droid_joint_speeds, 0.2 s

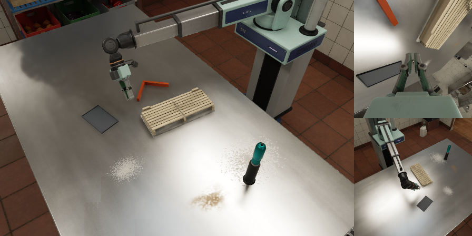R joints 14 85 173 174 36 -92 -37, 839 -58 84, 4 59 -81, -40 75 53, 6. Torso joints 605. Base. Camera 1202 821 987, -38 -54 -75, -82 58 0

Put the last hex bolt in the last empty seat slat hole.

[0.07, -0.09, -0.049, -0.049, 0.48, -0.09, 1.27, 0.94, 0.000, 0.000, 0.000, 0.00]
